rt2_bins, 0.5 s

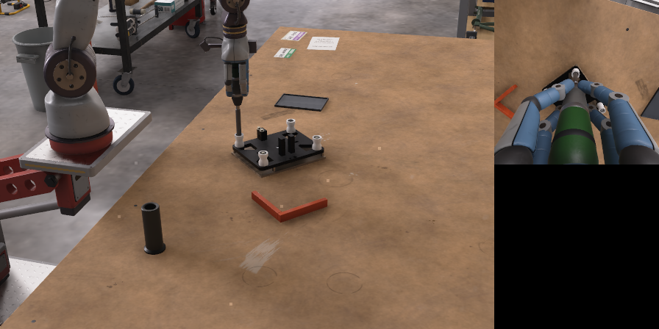R 656 199 187, 0 0 -100, -23 97 0, 4, tips 21 -10 144, 18 10 145, -18 3 145, -18 -7 146. Base. Camera 1272 -1524 928, -29 84 -46, 95 31 -4

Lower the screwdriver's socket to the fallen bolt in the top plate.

0 140 130 139 128 129 112 255 128 128 128 128 128 128 128 128 128 128 128 128 128 128 128
